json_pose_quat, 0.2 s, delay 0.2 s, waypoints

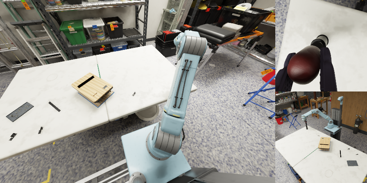R 478 -412 217, -41 -23 -88, -48 87 0, 34. Base. Camera 11 159 673, 59 -21 -78, -34 -94 0
{"arm": {"position": [0.478, -0.412, 0.217], "rotation": [0.233, 0.243, -0.940, 0.061], "gripper": 0.034}, "base": [0.000, 0.000, 0.000]}

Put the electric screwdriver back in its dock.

{"arm": {"position": [0.479, -0.412, 0.214], "rotation": [0.230, 0.241, -0.941, 0.061], "gripper": 0.026}, "base": [0.000, -0.001, 0.000]}
